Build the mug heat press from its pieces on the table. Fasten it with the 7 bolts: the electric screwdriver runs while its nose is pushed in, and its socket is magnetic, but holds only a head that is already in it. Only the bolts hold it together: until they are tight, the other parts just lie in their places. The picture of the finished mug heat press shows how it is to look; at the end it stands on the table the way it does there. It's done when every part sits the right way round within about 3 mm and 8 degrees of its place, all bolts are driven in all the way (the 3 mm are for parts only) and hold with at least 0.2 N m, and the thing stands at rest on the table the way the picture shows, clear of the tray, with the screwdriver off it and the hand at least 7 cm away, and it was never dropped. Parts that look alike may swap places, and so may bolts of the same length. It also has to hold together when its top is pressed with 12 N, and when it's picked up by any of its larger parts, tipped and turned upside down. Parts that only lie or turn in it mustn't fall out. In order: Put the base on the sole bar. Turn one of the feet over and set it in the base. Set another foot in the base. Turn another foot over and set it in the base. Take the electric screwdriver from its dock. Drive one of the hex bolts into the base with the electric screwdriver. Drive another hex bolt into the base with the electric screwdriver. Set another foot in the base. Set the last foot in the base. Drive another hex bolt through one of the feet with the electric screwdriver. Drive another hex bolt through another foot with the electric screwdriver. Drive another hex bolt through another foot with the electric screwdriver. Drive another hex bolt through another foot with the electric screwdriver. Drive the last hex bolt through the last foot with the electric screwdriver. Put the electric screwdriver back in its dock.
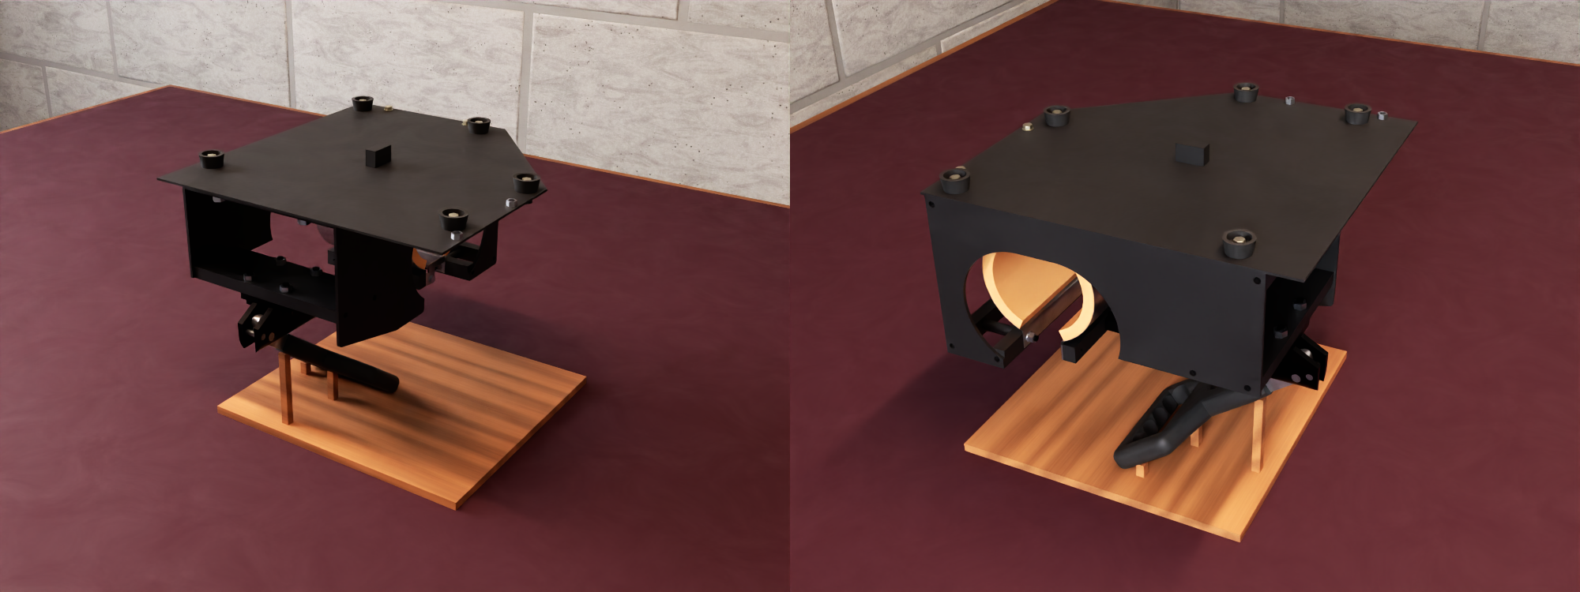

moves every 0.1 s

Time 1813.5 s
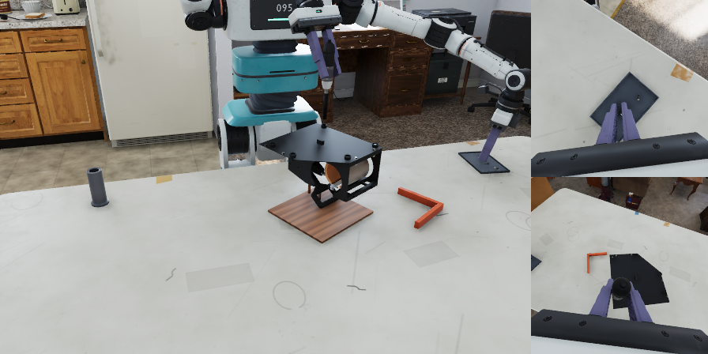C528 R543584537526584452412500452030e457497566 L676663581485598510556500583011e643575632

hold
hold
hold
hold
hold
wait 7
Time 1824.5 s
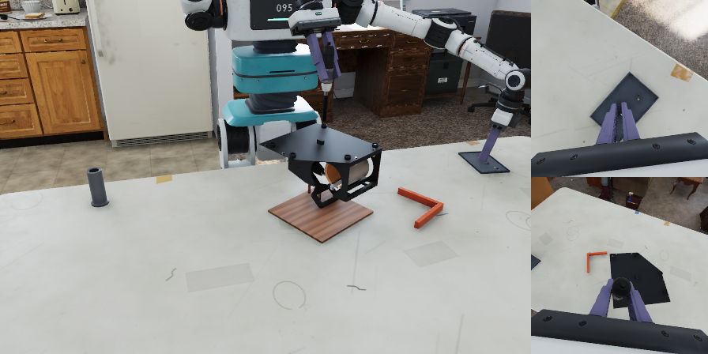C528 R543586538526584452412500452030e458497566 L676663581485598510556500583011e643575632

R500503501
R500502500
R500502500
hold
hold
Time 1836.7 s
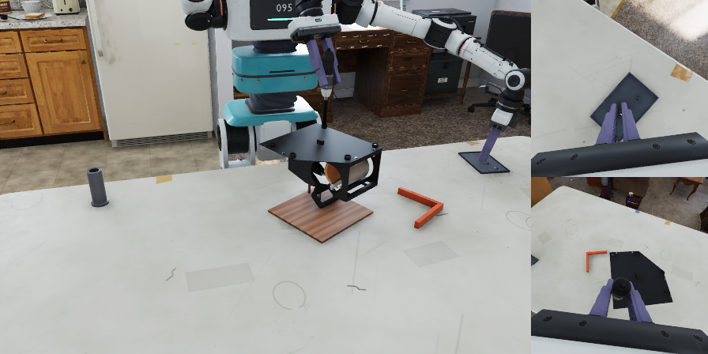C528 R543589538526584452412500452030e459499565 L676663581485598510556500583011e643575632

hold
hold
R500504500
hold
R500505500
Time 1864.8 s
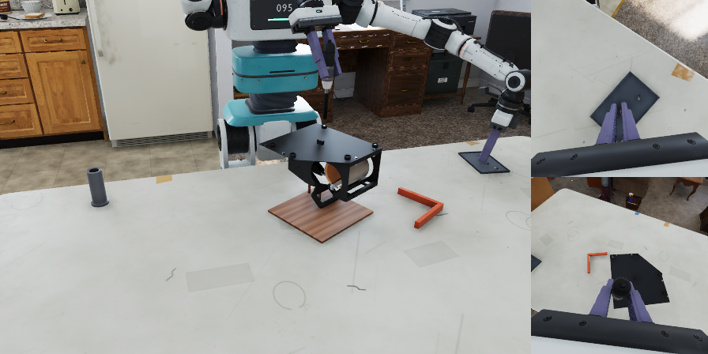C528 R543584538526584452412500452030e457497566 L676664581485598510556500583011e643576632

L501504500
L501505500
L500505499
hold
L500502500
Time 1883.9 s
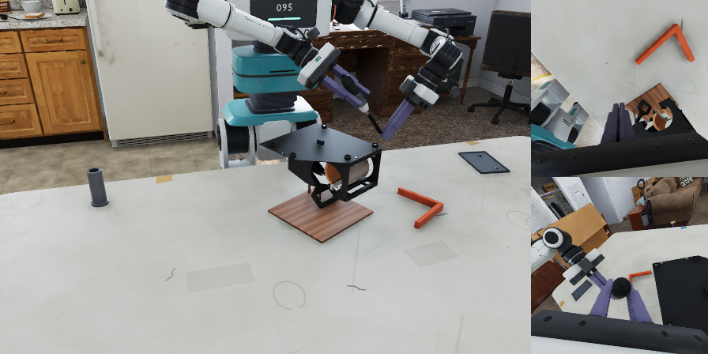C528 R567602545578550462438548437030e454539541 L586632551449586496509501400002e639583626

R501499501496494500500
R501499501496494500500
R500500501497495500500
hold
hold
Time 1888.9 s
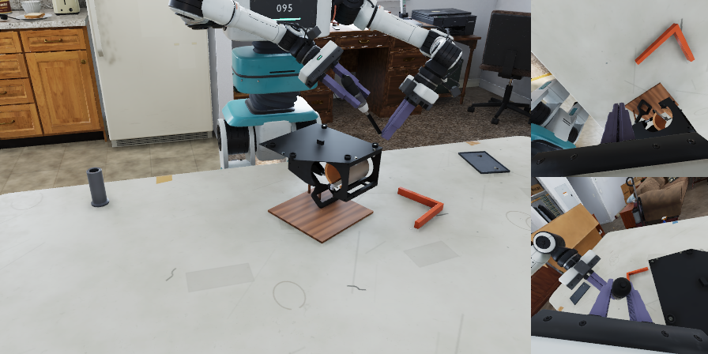C528 R567603545573554458432551447030e456538541 L586632551449586496509501400002e640583625

hold
hold
hold
hold
hold
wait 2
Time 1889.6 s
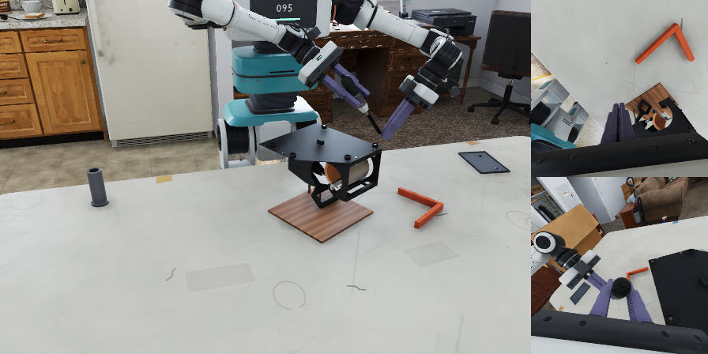C528 R567603545574554459433551447030e456538541 L586632551449586496509501400002e640583625

hold
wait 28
R500500501499499500500
R501500501497496500500
R501499501496494499500
R501499501496493499500
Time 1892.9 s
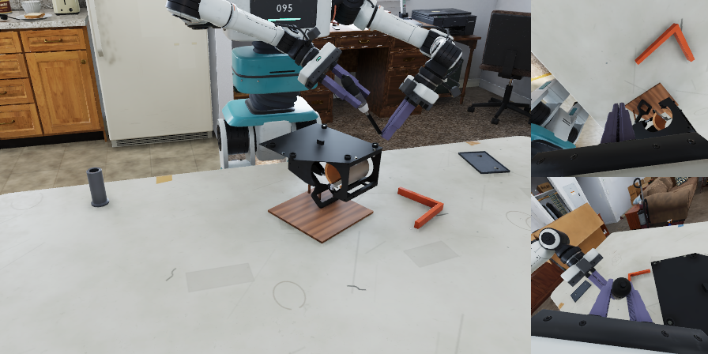C528 R567603545576551461437549440030e454539541 L586632551449586496509501400002e640583625

R502499501495493499500e495499500
R502500501495493499500
R501499502495493500500
R501499501495493500500
R501499501496493499500
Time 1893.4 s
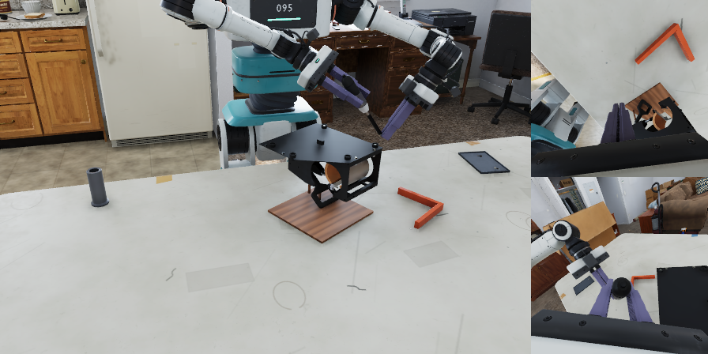C528 R568603546582547467446542427030e451539541 L586632551448586496509501400002e640583626

R500499501496493499500
R500499501496494499500
hold
hold
hold
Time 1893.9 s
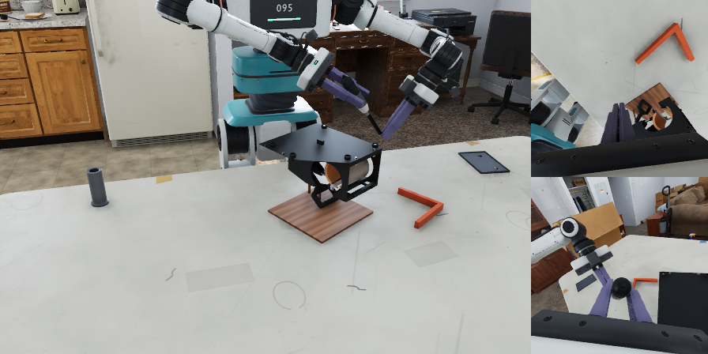C528 R568602546584545470451539422030e448540541 L586632551448586496509501400002e640583625

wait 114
L500500500500500500514
L500500500500500500509
hold
hold
hold
hold
R499498500 L501499500
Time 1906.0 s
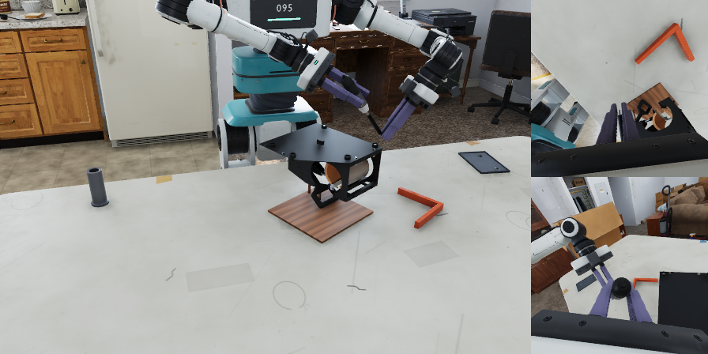C528 R568602546584545470451540422030e448540541 L586632551448586496509501400011e639583625

R497495501 L504494500
R494491501 L508490501
R492488499 L515491502500500499500
R490486497500502501500e493480506 L524494503500501498500
R489482497501504503500 L534499505500503496500
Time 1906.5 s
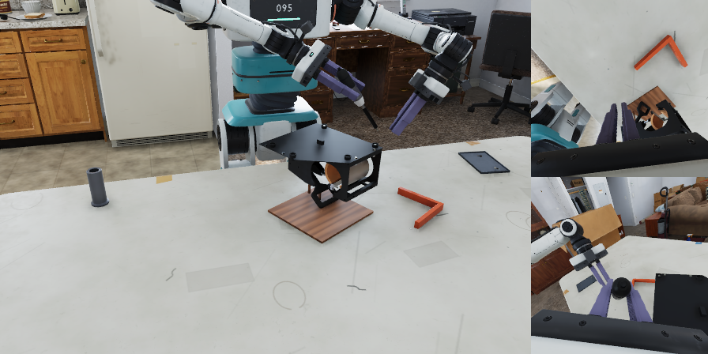C528 R564597545583546469449539423030e445534542 L594628552450587496508500400011e641580627

R488477496502507506500 L543503507500504494500e505489506
R488472493503513510500 L548505508501505492500
R488470489503518514500 L547507509501506489500
R492473483503519516500 L543508509500508487500
R497476478504518516500e528459536 L539507509499509486500
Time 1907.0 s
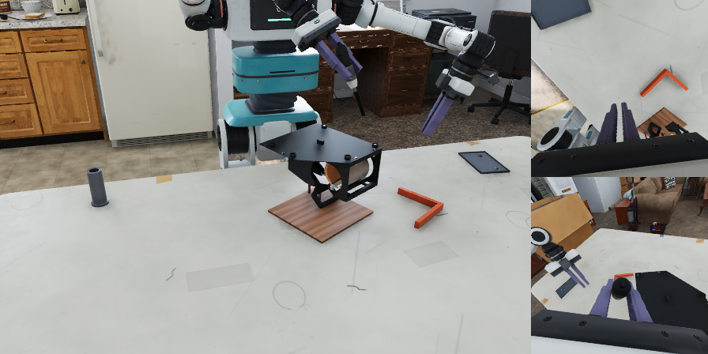C528 R558582539558566452422528444030e452504559 L619631556467594502495500400011e643576629

R499478472504518515500e527482519 L539509508499509484500
R500480465504517515500 L544513509498511480500
R500482460505515515500 L548515511496514477500
R499485458504511512500 L551514510494515476500
R496488455502508509500 L552513508493515476500
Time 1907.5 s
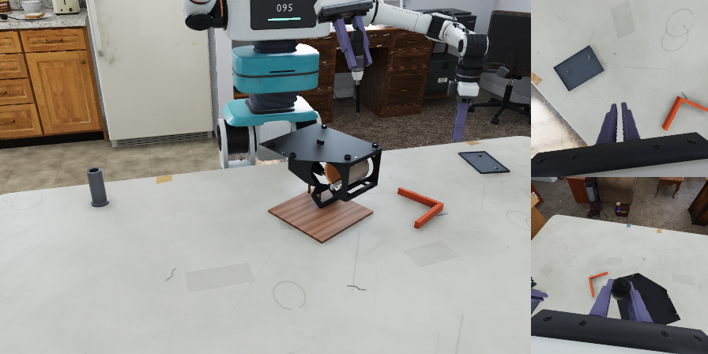C528 R558573518524582448405507469030e467502563 L645638561507600497471499404011e645571636

R494491452501506506500 L551514509493514477500
R493495453500505504500e512514492 L550516510493513480500
R490501454500503503500 L549518511493511484500
R489507459500502502500 L548520511493509487500
R487515466 L547523509494507490500
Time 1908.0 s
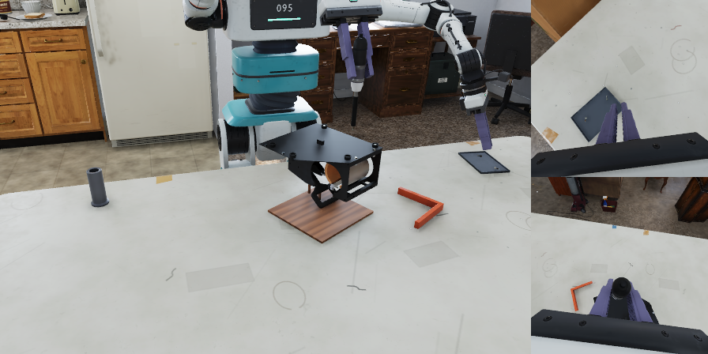C528 R552574494514585448403501475030e473512557 L672648567536591480451500413011e646564650

R489519476499501501500 L542525508496505493500
R494519487e501507495 L534525506497503496500
R498517495 L523523504498501498500
R500513499 L510520501
R499509499 L502514500499500499500
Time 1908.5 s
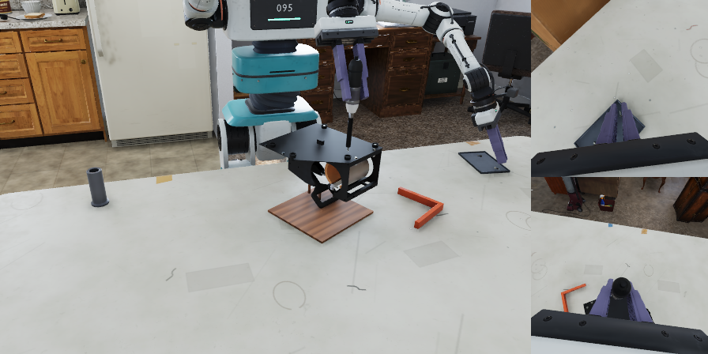C528 R550583489513584448403500476030e473516553 L686660569540588475447500415011e645566651

L499507500
R500500501
L500500500
hold
hold
hold
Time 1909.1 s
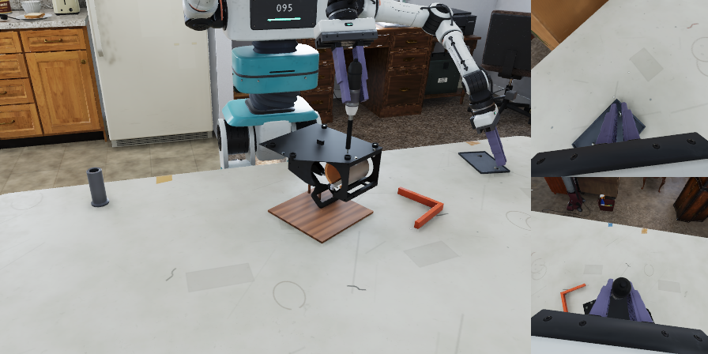C528 R550584489513584448403500476030e473517553 L686662569540588475447500415011e645567650

hold
hold
hold
hold
hold
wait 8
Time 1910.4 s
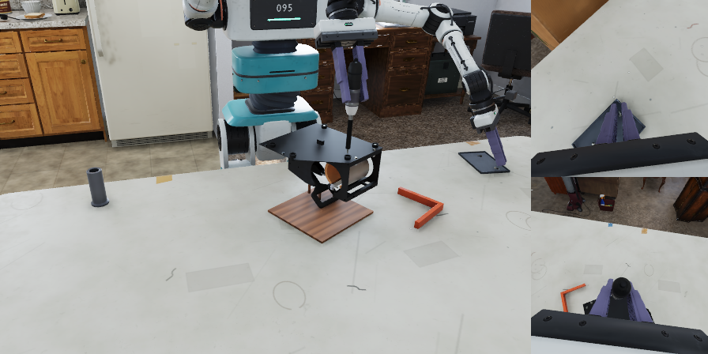C528 R550584489513584448403500476030e473517553 L686662569540588475447500415011e645567650

hold
R500499500
hold
hold
hold
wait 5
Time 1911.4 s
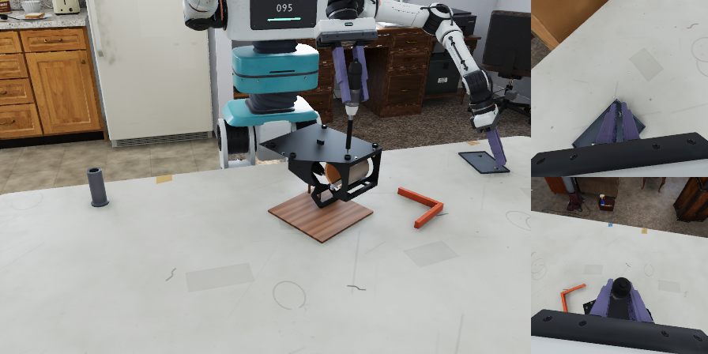C528 R550584489513584448403500476030e473517553 L686662569540588475447500415011e645567650

hold
hold
hold
hold
hold
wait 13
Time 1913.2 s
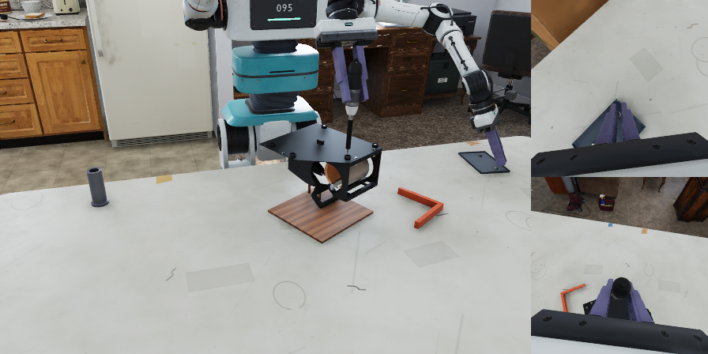C528 R550584489513584448403500476030e473517553 L686662569540588475447500415011e645567650

hold
hold
hold
hold
hold
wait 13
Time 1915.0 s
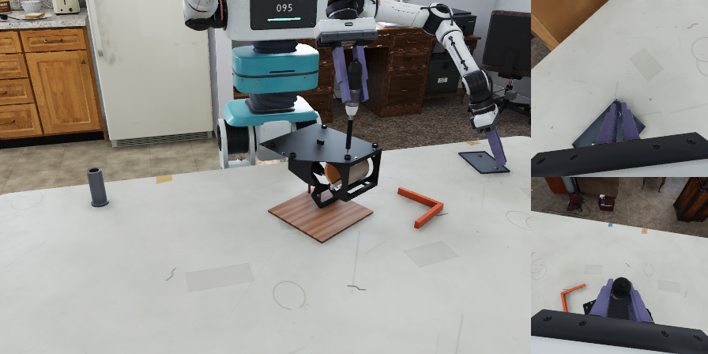C528 R550584489513584448403500476030e473517553 L686662569540588475447500415011e645567650

hold
hold
hold
hold
hold
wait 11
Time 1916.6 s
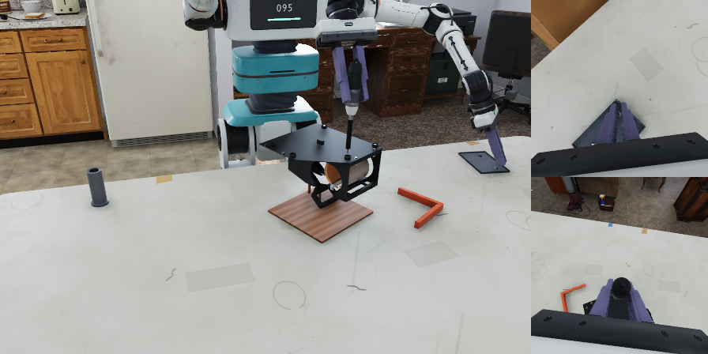C528 R550584489513584448403500476030e473517553 L686662569540588475447500415011e645567650

hold
hold
hold
hold
hold
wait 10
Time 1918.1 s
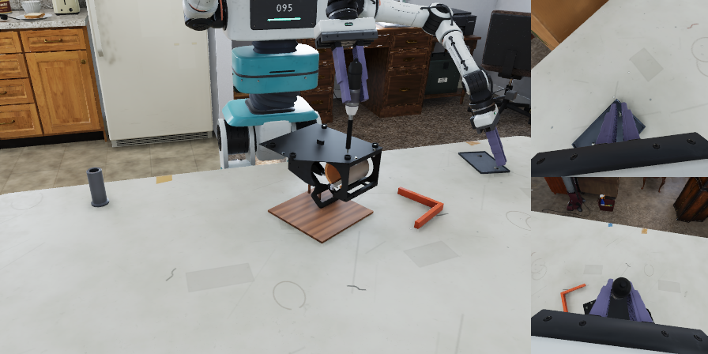C528 R550584489513584448403500476030e473517553 L686662569540588475447500415011e645567650

hold
hold
hold
hold
hold
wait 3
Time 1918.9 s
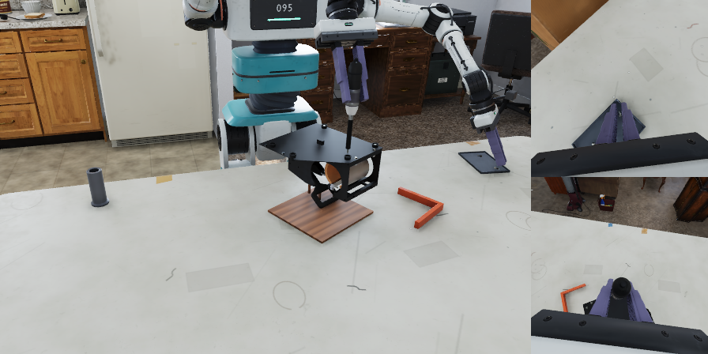C528 R550584489513584448403500476030e473517553 L686662569540588475447500415011e645567650

hold
hold
hold
hold
hold
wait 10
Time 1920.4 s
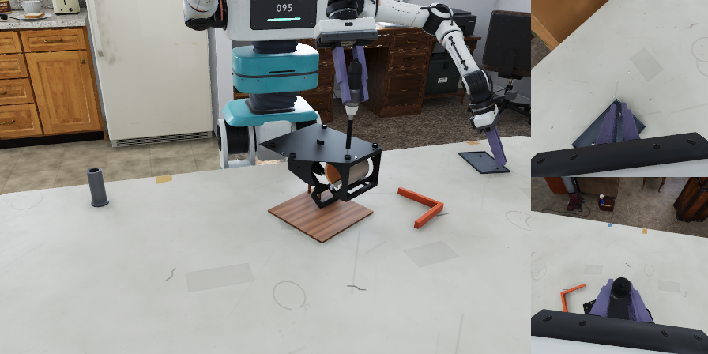C528 R550584489513584448403500476030e473517553 L686662569540588475447500415011e645567650

hold
hold
hold
hold
hold
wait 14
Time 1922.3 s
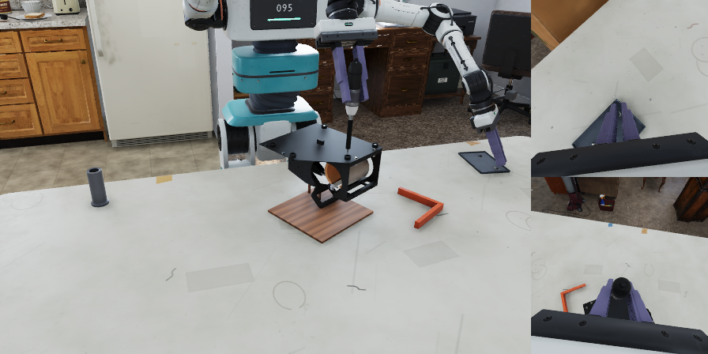C528 R550584489513584448403500476030e473517553 L686662569540588475447500415011e645567650

hold
hold
hold
hold
hold
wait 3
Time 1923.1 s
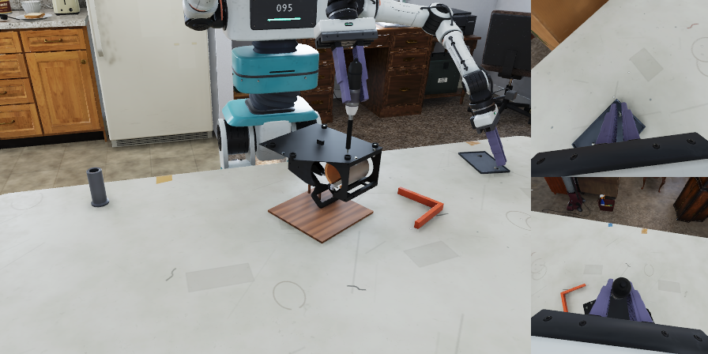C528 R550584489513584448403500476030e473517553 L686662569540588475447500415011e645567650

hold
hold
hold
hold
hold
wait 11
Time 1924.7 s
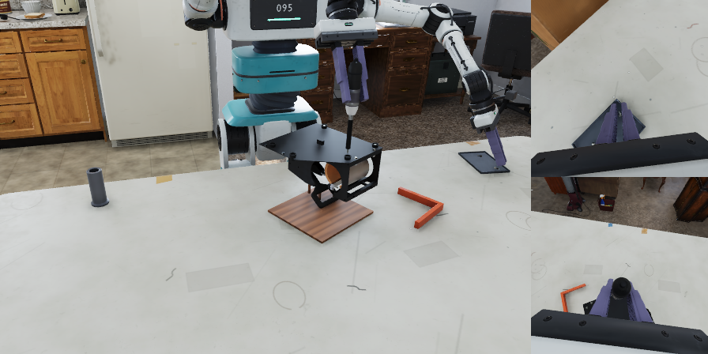C528 R550584489513584448403500476030e473517553 L686662569540588475447500415011e645567650

hold
hold
hold
hold
hold
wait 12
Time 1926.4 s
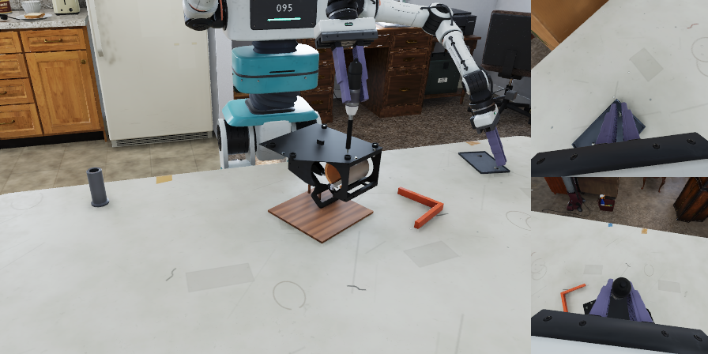C528 R550584489513584448403500476030e473517553 L686662569540588475447500415011e645567650

hold
hold
hold
hold
hold
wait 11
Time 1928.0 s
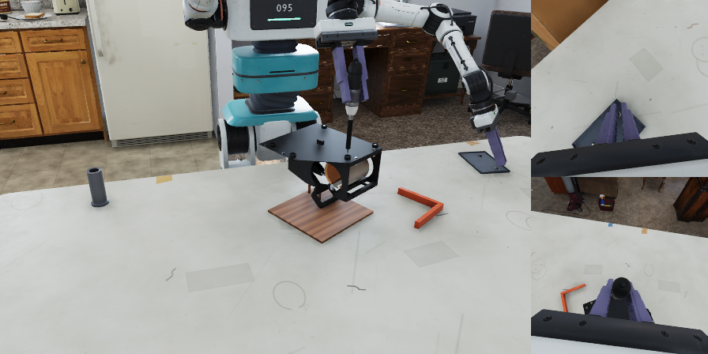C528 R550584489513584448403500476030e473517553 L686662569540588475447500415011e645567650

hold
hold
hold
hold
hold
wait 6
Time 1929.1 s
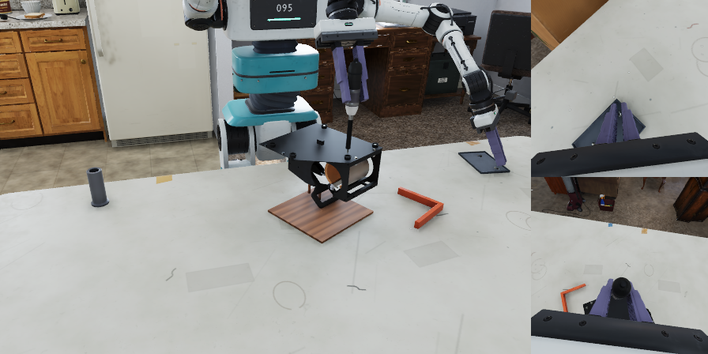C528 R550584489513584448403500476030e473517553 L686662569540588475447500415011e645567650

hold
hold
hold
hold
hold
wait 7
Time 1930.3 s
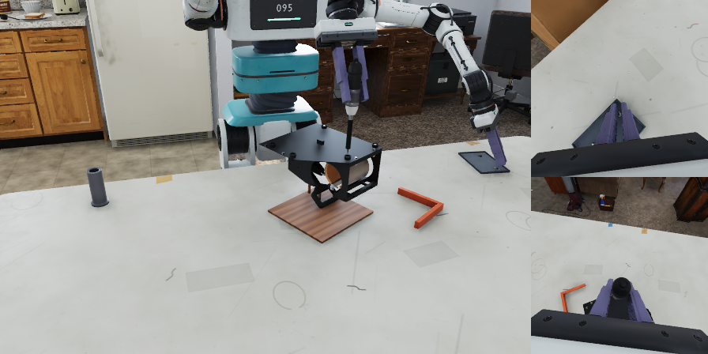C528 R550584489513584448403500476030e473517553 L686662569540588475447500415011e645567650

hold
hold
hold
hold
hold
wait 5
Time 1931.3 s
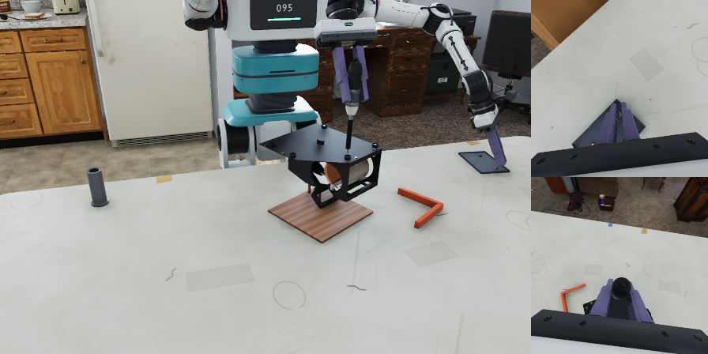C528 R550584489513584448403500476030e473517553 L686662569540588475447500415011e645567650

hold
hold
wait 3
R500500500
R501502500
R500503500
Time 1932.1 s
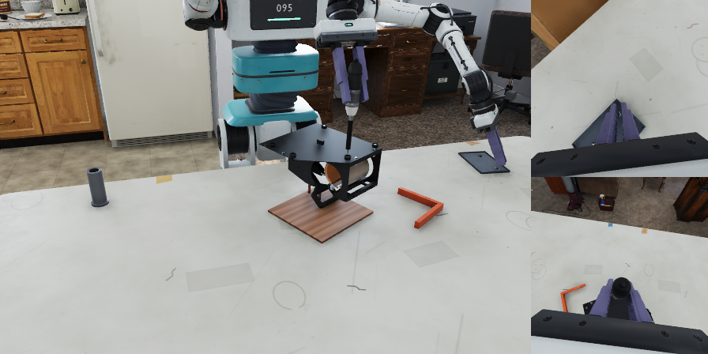C528 R550584489513584448403500476030e473517553 L686662569540588475447500415011e645567650

R500502500
R500502500
R500503500
hold
R500502501
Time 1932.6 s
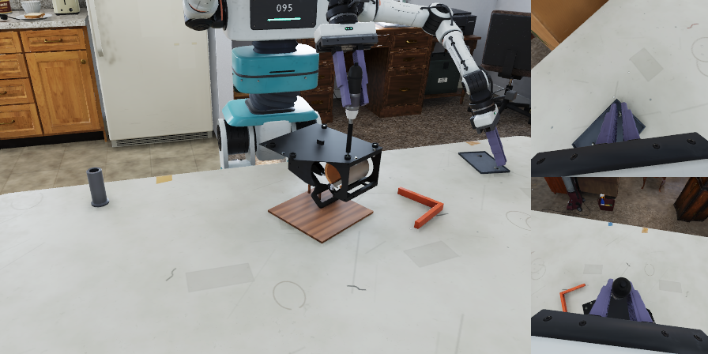C528 R550586488513584448403500476030e473518552 L686662569540588475447500415011e645567650

R501502501
R501502501
hold
hold
R500501500
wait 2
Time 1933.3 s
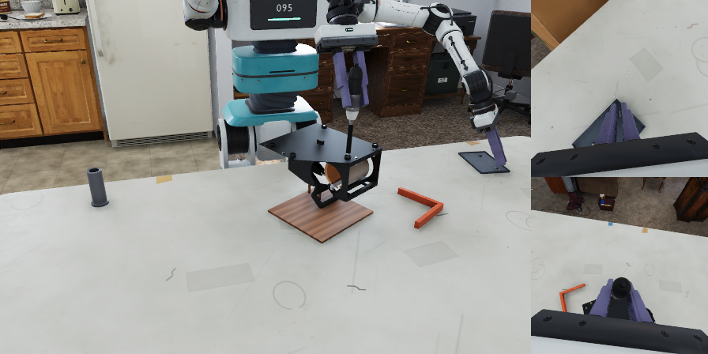C528 R550587489513584447403500476030e473518552 L686662569540588475447500415011e645567650

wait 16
R500499500
R500498499
hold
R499498499
hold
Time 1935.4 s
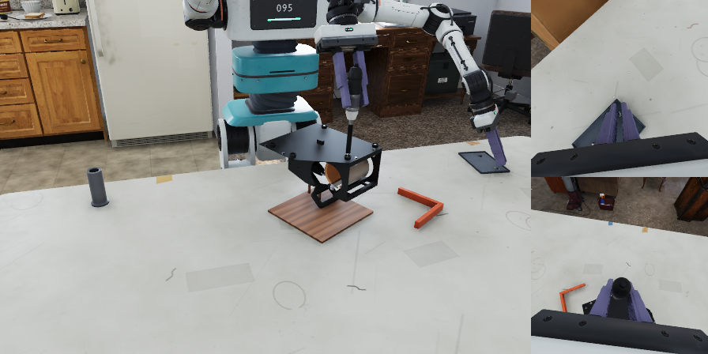C528 R550587488513584448403500476030e473518552 L686662569540588475447500415011e645567650

hold
R500499500
R500500500
R500501500
R500502500
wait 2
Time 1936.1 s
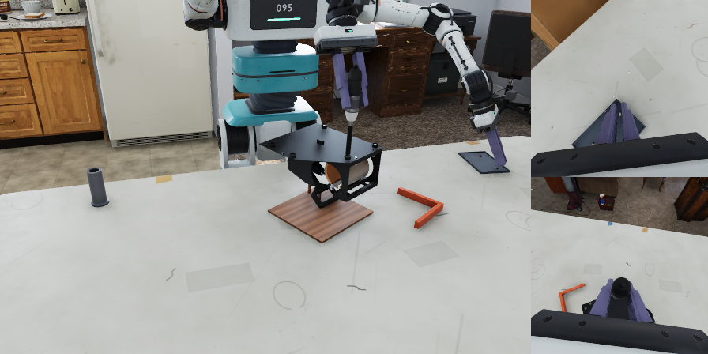C528 R550587488513584448403500476030e473519552 L686662569540588475447500415011e645567650

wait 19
R500499500
hold
R500501501
R500503501
R500503500
R500502500
